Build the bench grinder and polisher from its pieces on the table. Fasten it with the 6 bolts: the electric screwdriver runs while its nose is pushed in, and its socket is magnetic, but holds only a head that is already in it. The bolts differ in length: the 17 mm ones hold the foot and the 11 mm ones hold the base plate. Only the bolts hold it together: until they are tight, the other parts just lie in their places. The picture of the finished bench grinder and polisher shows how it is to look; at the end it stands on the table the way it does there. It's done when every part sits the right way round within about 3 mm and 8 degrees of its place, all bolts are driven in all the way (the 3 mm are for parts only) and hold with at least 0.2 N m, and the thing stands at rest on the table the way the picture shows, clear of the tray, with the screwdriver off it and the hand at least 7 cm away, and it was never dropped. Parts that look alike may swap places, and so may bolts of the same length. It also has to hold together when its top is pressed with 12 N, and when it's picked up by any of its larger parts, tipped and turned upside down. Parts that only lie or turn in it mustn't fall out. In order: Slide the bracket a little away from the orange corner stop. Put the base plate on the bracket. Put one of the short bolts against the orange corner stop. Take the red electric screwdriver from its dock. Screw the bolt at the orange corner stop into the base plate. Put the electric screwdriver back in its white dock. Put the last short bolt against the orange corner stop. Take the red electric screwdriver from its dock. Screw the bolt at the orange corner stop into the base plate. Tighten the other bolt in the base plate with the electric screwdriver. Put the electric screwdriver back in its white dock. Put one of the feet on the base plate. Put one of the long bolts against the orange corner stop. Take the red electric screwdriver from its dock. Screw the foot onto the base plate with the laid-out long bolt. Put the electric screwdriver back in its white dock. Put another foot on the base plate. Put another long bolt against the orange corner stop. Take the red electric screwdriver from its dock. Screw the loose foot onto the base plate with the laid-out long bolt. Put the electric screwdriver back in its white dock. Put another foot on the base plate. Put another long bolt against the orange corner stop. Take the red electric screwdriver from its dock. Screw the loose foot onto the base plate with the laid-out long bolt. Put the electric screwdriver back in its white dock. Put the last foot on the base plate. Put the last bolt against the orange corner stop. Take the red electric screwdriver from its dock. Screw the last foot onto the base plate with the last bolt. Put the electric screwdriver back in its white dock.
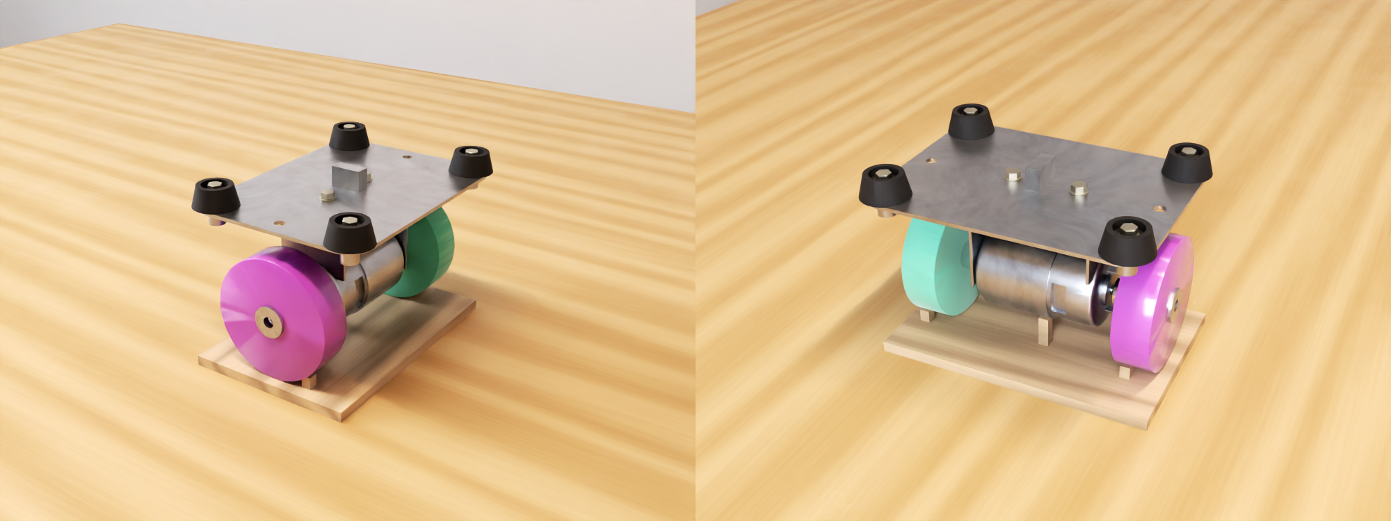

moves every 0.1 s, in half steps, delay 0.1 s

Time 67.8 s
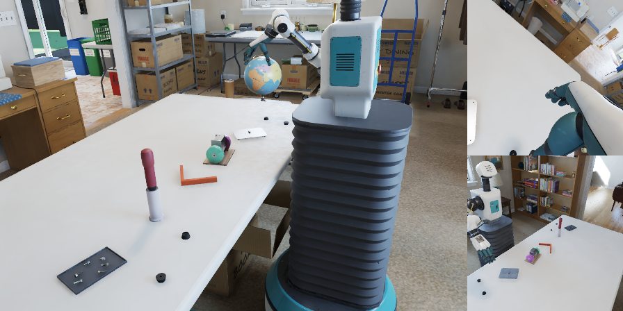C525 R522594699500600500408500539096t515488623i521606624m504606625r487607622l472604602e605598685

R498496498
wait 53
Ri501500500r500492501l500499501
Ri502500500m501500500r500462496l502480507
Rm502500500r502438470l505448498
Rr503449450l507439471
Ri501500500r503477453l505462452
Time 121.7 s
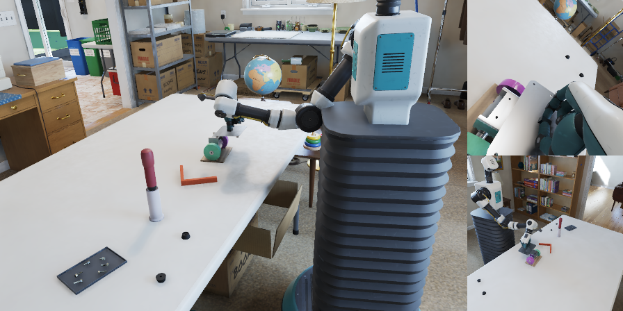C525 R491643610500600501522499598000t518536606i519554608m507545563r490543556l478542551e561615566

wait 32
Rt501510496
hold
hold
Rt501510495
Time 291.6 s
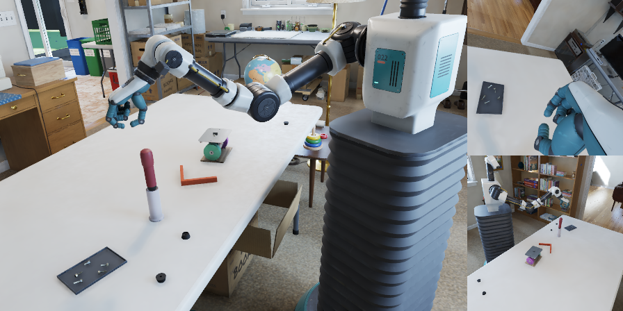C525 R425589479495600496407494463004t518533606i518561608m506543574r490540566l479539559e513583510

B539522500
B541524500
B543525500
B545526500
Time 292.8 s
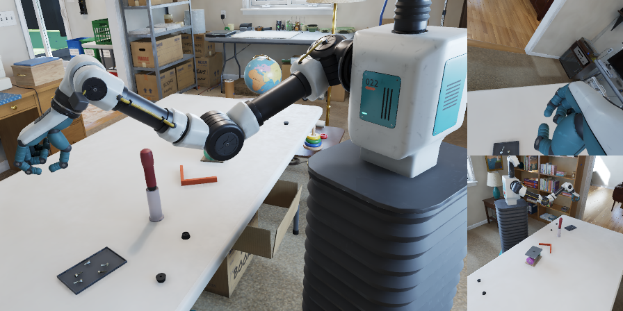C525 R399589416495600496407494463004t518533606i518561608m506543574r490540566l479539559e486583446

B547527500
B545526500
B544525499
B541524499
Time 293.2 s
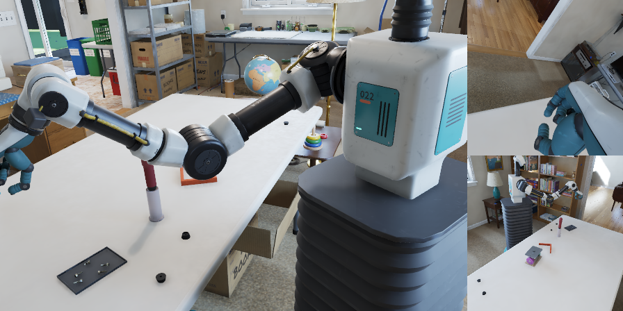C525 R390589395495600496407494463004t518533606i518561608m506543574r490540566l479539559e477583426

B538523500
B537522500
B534519500
B530517500
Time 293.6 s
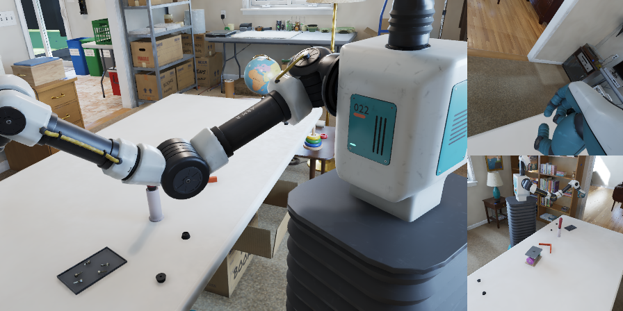C525 R382589377495600496407494463004t518533606i518561608m506543574r490540566l479539559e470584409

B526516500
B524514500
B520512500
B516509500
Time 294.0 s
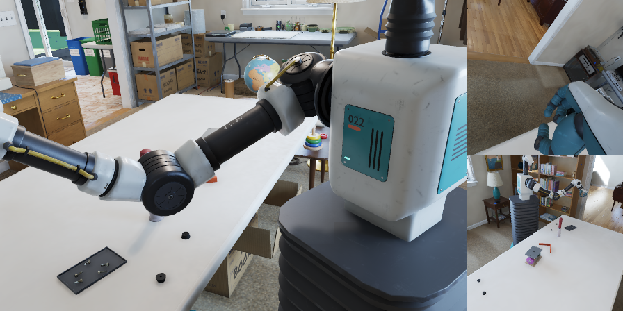C525 R377589365495600496407494463004t518533606i518561608m506543574r490540566l479539559e465584398

B513507500
B509505500
hold
hold
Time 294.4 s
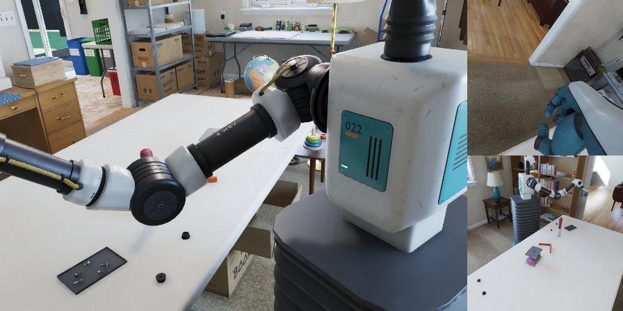C525 R375589360495600496407494463004t518533606i518561608m506543574r490540566l479539559e464584393

hold
hold
hold
hold
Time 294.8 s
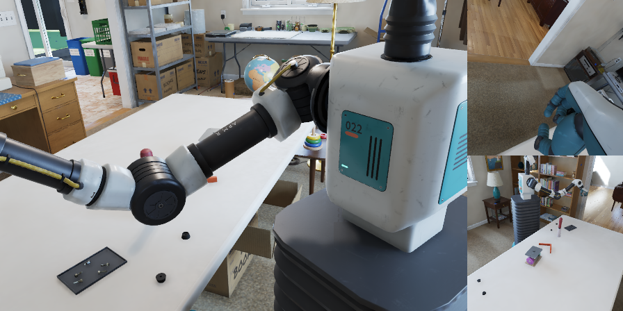C525 R375589360495600496407494463004t518533606i518561608m506543574r490540566l479539559e464583393

hold
hold
hold
hold
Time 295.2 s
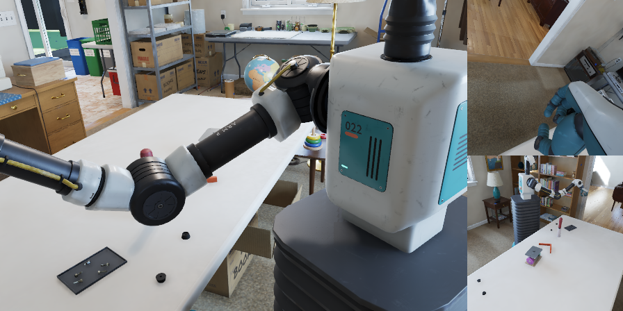C525 R375589360495600496407494463004t518533606i518561608m506543574r490540566l479539559e464583393

hold
hold
R504498501
R503504505500504498500
R503516513499508496500
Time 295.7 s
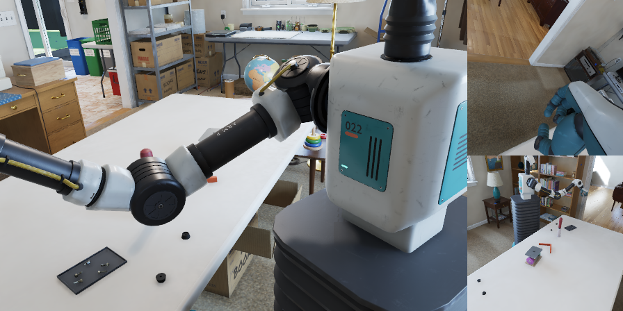C525 R375589360495600496407494464004t518533606i518561608m506543574r490540566l479539559e464584393

R503532523499514494500
R505546534498520491500
R507560544498528487500
R510570553499532485500
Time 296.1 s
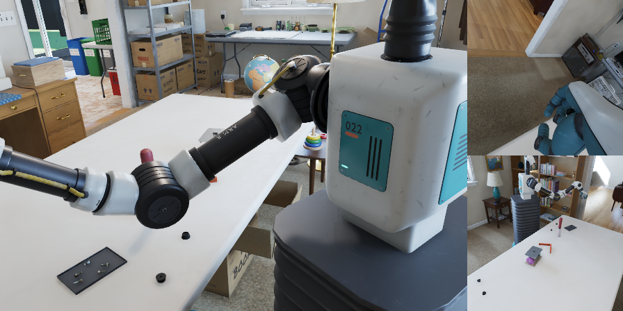C525 R376599367501600495402500478004t518533606i518561608m506543574r490540566l479539559e465589398

R512574560499536485500
R514574564498538487500
R515572564500538488500
R517570567502538490500
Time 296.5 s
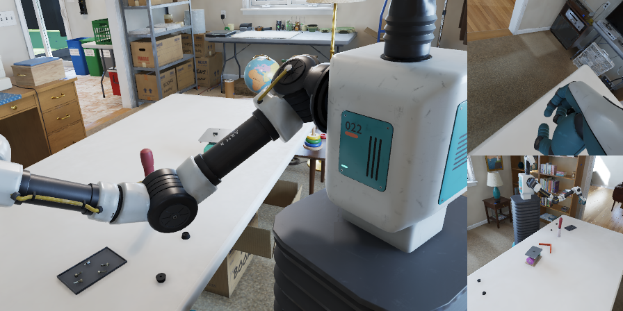C525 R378616380510599492401510505004t518533606i518561608m506543574r490540566l479539559e468597406

R519566569502538490500
R520564571504538493500
R524562574503540495500
R525560579505540495500
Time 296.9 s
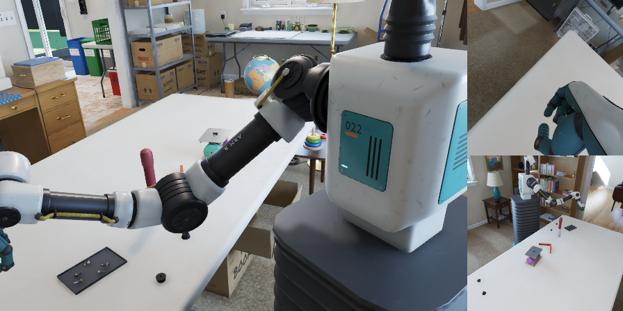C525 R382630395513599490407515533004t518533606i518561608m506543574r490540566l479539559e472605416

R525556579505538497500
R526554581507540497500
R530552582508540500500
R532548582508538502500
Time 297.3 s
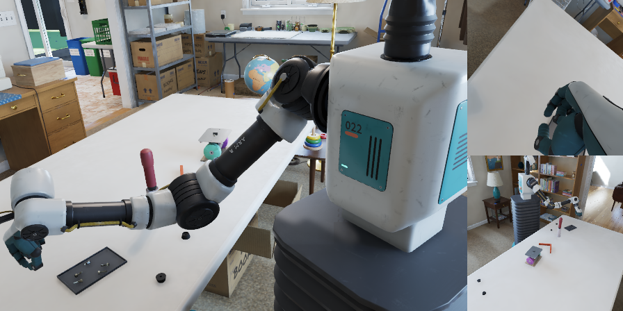C525 R387643412512599491420515559004t518533606i518561608m506543574r490540566l479539559e477610426

R534546584509538504500
R534542584511540504500
R534538584511540506500
R534532582511536508500
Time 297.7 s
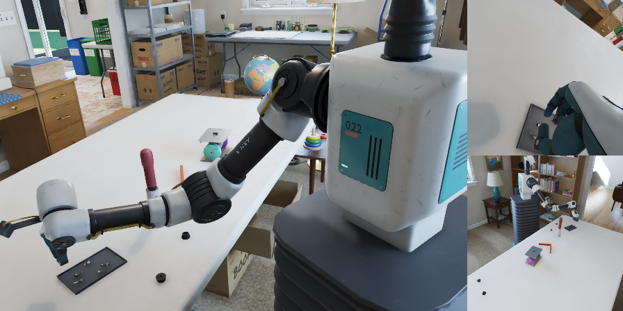C525 R394653430506600495440508580004t518533606i518561608m506543574r490540566l479539559e483613437

R530524573511530508500
R526518560511524508500
R519510545507518506500
R515504528505512503500
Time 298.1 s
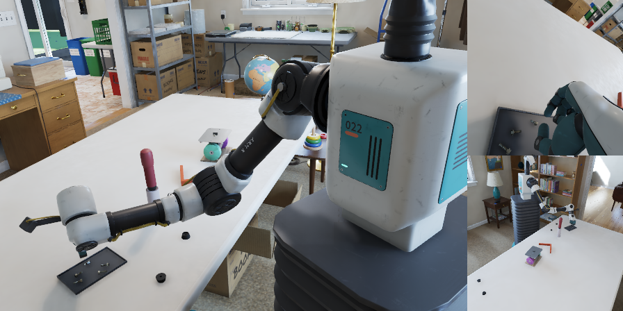C525 R398657444500600501455499589004t518533606i518561608m506543574r490540566l479539559e488614445

hold
R504498503
hold
hold
hold
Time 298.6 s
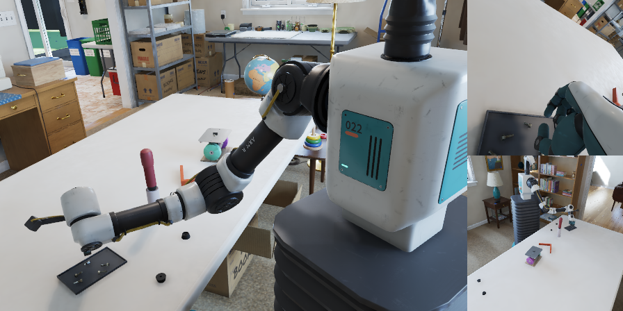C525 R399658446500600502458498591004t518533606i518561608m506543574r490540566l479539559e488614446

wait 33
R500502498
R498510498500498502500
R495522497500494502500
R493534496500492502500
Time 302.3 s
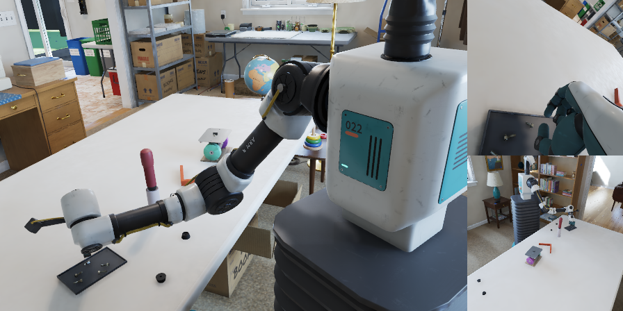C525 R398661445499600502456498590004t518533606i518561608m506543574r490540566l479539559e488615445

R491536494500492500500
R493532494500492500500
R496522497
R500514498
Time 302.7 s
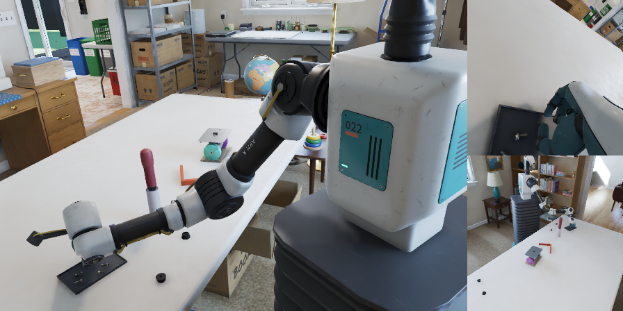C525 R396668445499600502451498587004t518533606i518561608m506543574r490540566l479539559e488616442

hold
R502500498
hold
R502496500
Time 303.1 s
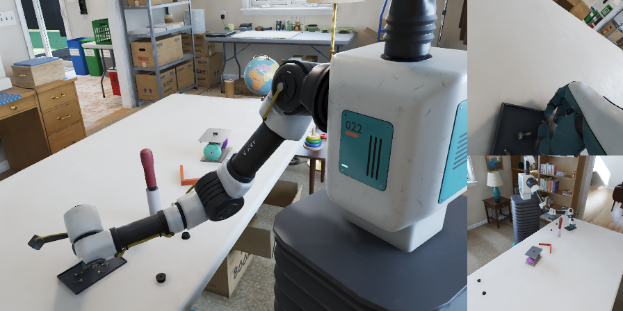C525 R396669445499600502451498587004t518533606i518561608m506543574r490540566l479539559e489616441

hold
hold
R502498500
R502500500
R502502498
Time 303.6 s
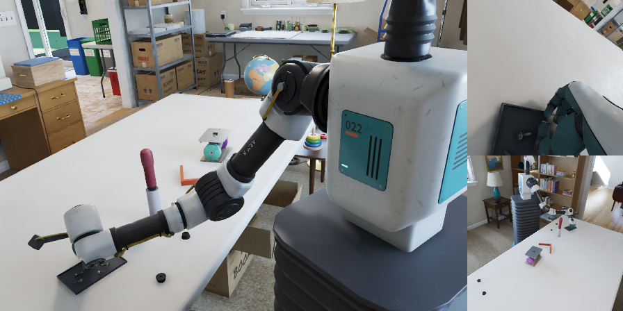C525 R396669445499600502451498587004t518533606i518561608m506543574r490540566l479539559e488616441

R502504498
R502496498
hold
hold
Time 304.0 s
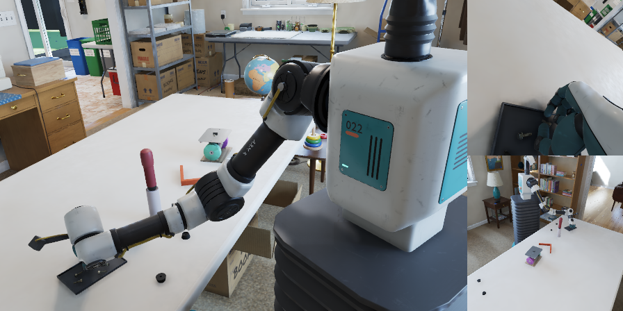C525 R396670445499600502452498587004t518533606i518561608m506543574r490540566l479539559e489616441

hold
Ri500500499
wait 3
R502500498
R502504500t500503500i500497500
R502504500t500504501i501496501
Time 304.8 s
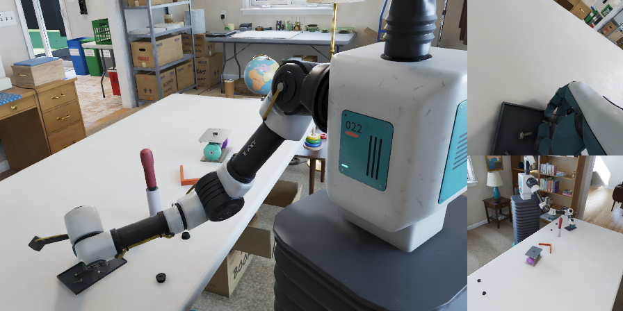C525 R396670445499600502452497587003t518534606i518560607m506543574r490540566l479539559e488616441

Rt500504500i500496501
R503504496498500500500i500496501
Ri500496501
R504502499t500501500i501496500
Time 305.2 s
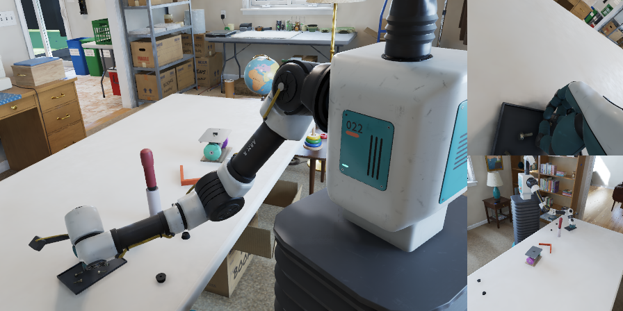C525 R396670445498600502452498587000t518538606i519555607m506543574r490540566l479539559e489616441

Rt500502500i501496500
Rt500503500
Rt500500499i499500500
Rt500502498i500498499m500500499r500500499l500500499
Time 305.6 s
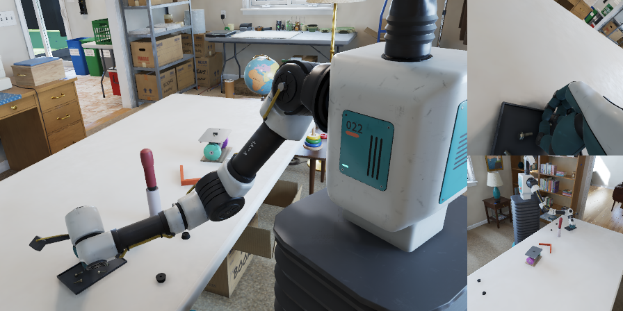C525 R396670445498600502451498587000t518538607i519553608m506543574r490540566l479539559e489616441

Rt500504497i500496498m500500497r500500497l500500497
Ri501497498
Rt501505497i501496498m500500497r500500497l501500497
Rm500500497r500500497
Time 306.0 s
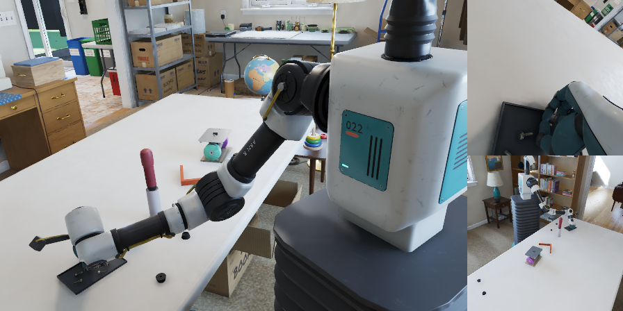C525 R396671445498600502451498587000t518538606i519552607m506544571r490540563l479540556e489616441

Rm500500497r500500497l500501498
Rt500505498m500500497r500500497l500500498
Rm500500497r500500497l500500498
Rm500500497l500501498
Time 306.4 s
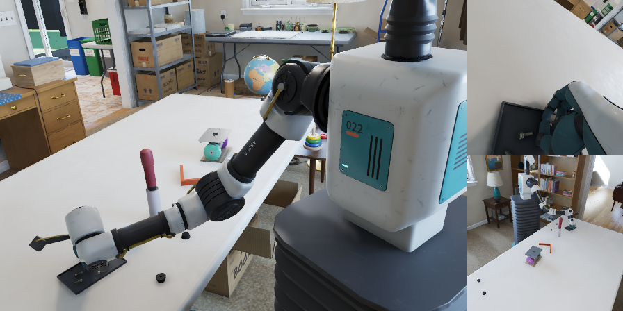C525 R396670445498600502452498587000t518538606i519552607m506544567r490540559l479540553e489616441

Rm500500497r500501498l500501498
R502496498
R502492498m500501498l500501499
R502486498r499501499
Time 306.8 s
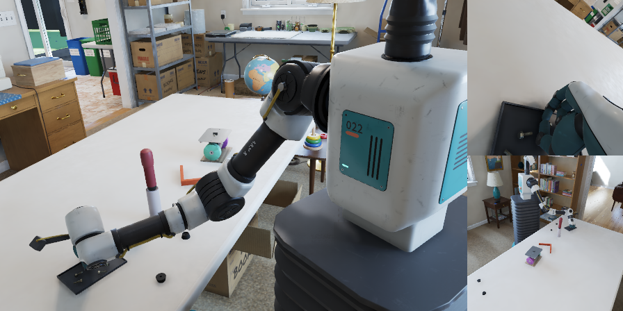C525 R397670445499600501452498587000t518539606i519553608m506544564r490541557l479541551e489616441

R500480498
R502478498r500501499
R502480498r500502499
R502482500
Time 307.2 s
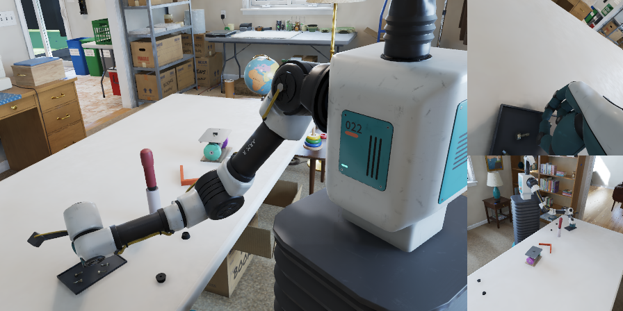C525 R396667444498600501451498587000t518539606i519553608m506545563r490542556l478542551e489616442

R502482500
R502484500
hold
hold
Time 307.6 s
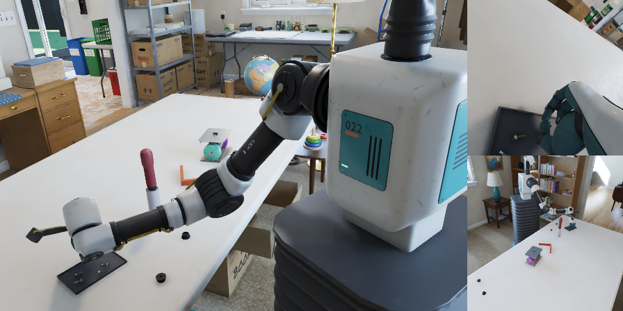C525 R396665445499600501451498587000t518539606i519553608m506545563r490543556l478542551e488615443

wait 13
Ri501495497
hold
hold
hold
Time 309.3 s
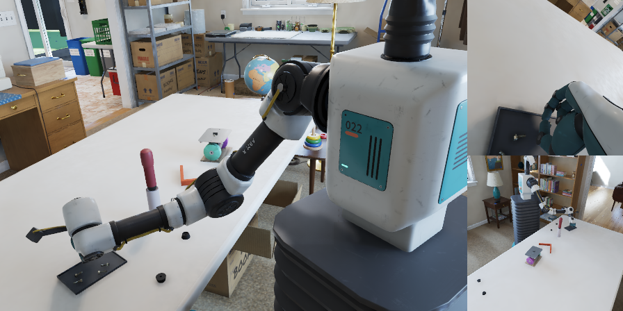C525 R396665445499600501451498587000t518539606i520553608m506545563r490543556l478542551e488615443

hold
hold
hold
Rt501504498
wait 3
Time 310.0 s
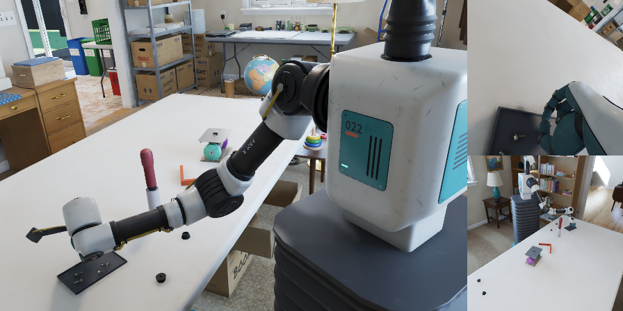C525 R396665445499600501451498587000t518539606i520553608m506545563r490543556l478542551e488615443

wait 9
R502494498
R506490499500502502500
R512482500499504504500
R522474502498508508500
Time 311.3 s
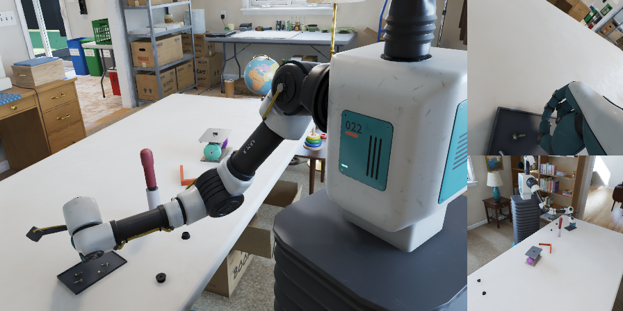C525 R397663445497600501453498588000t518539606i520552608m506545563r490543556l478542551e489616444

R536466503498512510500
R554462505496514511500
R570460506496514511500
R584466509496512507500
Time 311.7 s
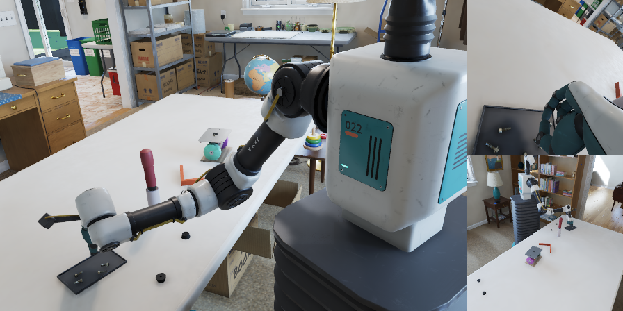C525 R407656446489599499461496592000t518539606i520552608m506545563r490543556l478542551e496615456

R594472509497510504500t500504499
R598482510498506498500
R598490508501504494500
R596496509502502490500
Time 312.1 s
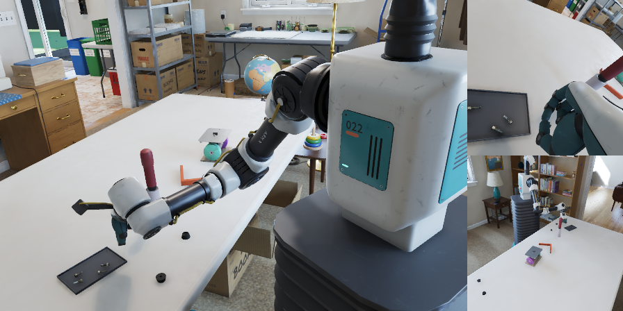C525 R427653448488599499466497594000t518539607i520552608m506545563r490543556l478542551e507610472

R592498509502500488500t501504498
R580500508503500486500
R566500505502498488500
R546500503502498490500
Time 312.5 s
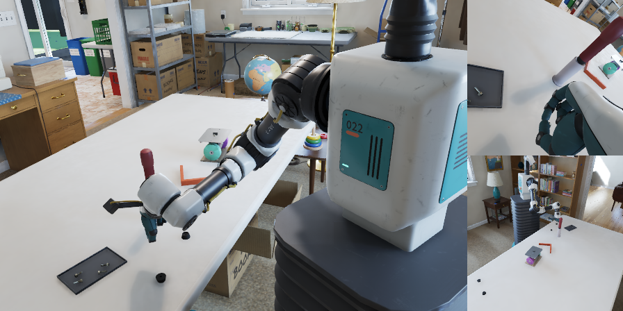C525 R444653450496600501465498594000t518539607i520552608m506545563r490543556l478542551e513603482

R530498502502500492500
R515498499
hold
hold
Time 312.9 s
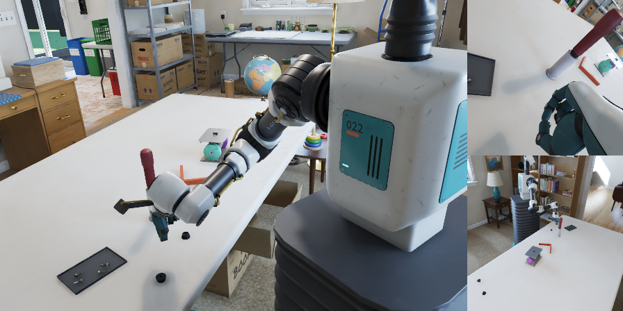C525 R448653450499600501465498594000t518539607i520552608m506545563r490543556l478542551e513600485

hold
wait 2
B497499500
B492497500
B487495500
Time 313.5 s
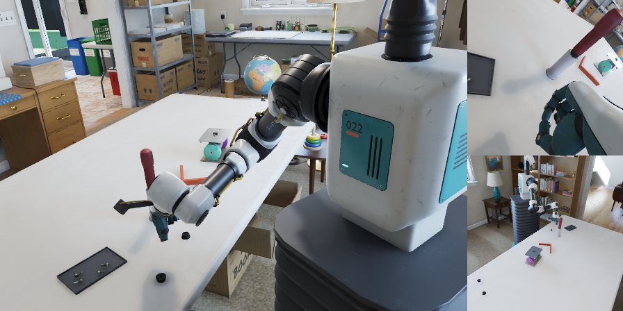C525 R449653451499600502465498594000t518539607i520552608m506545563r490543556l478542551e514600486

B481493500
B475491500
B470489500
B467487500
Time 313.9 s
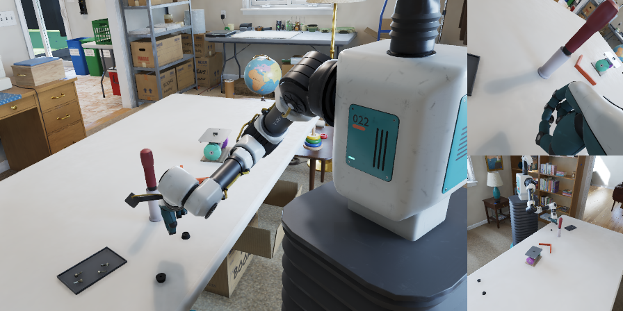C525 R455653461499600501465498594000t518539607i520552608m506545563r490543556l478542551e520600495

B462486500
B458485500
B455484500
B452482500
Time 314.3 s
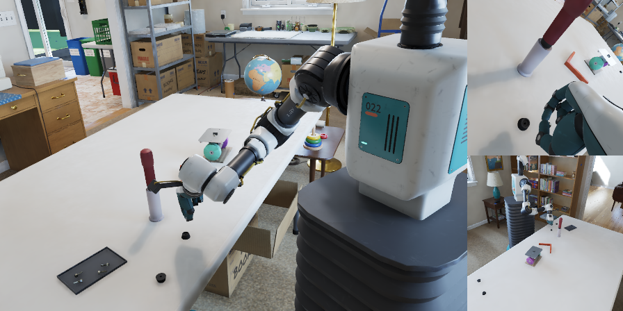C525 R465653476499600501465498594000t518539607i520552608m506545563r490543556l478542551e530600511

B450481500
B448480500
B447480500
B446480500
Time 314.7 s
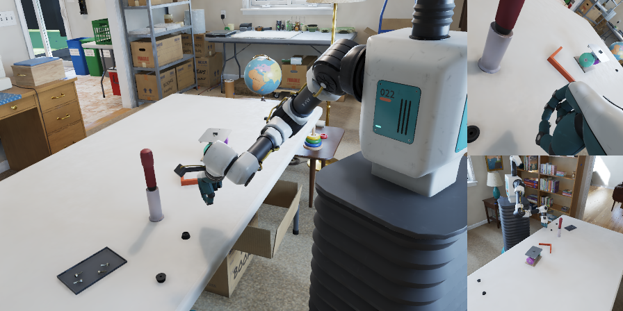C525 R478653497499600501465499594000t518539607i520552608m506545563r490543556l478542551e543600531

B446480500
B447481500
B449481500
B450482501
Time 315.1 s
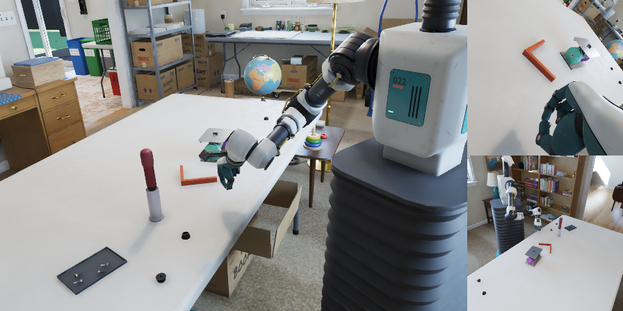C525 R492653517499600501465498594000t518539607i520552608m506545563r490543556l478542551e556600551

B453483501
B456483500
B460485499
B464487500
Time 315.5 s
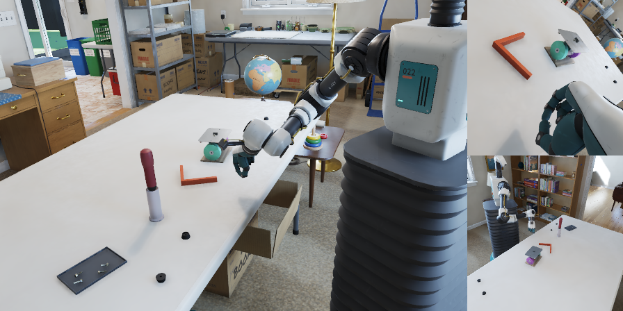C525 R503653535499600501465499594000t518539607i520552608m506545563r490543556l478542551e567600569

B468488500
B473490500
B478492500
B483494500
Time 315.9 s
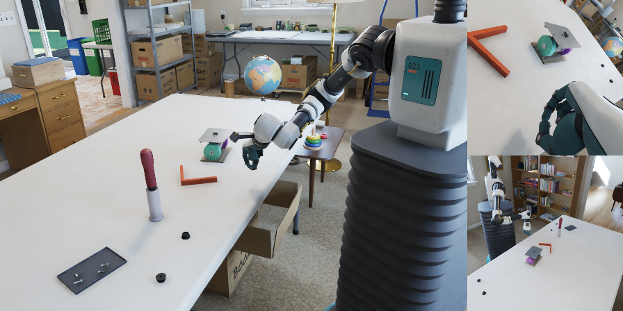C525 R510653546499600501465499594000t518539607i520552608m506545563r490543556l478542551e574601579

B489496500
B494498500
hold
hold
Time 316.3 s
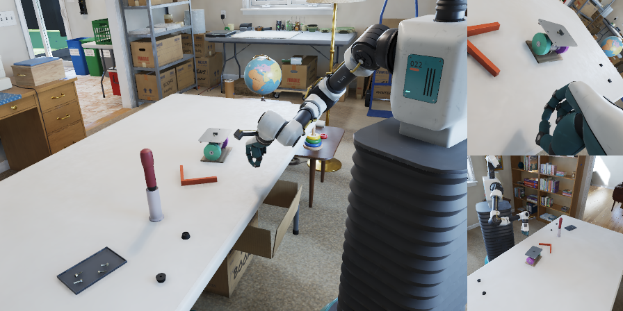C525 R511653549499600501465499594000t518539607i520552608m506545563r490543556l478542551e576601582

hold
hold
hold
hold
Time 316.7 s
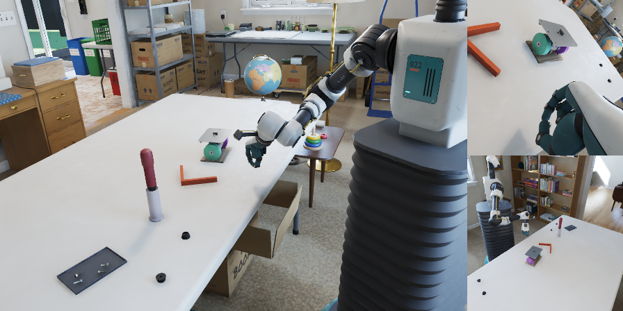C525 R511653548499600501465498594000t518539607i520552608m506545563r490543556l478542551e576600582

hold
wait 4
R498498498
R490502500
R477504503
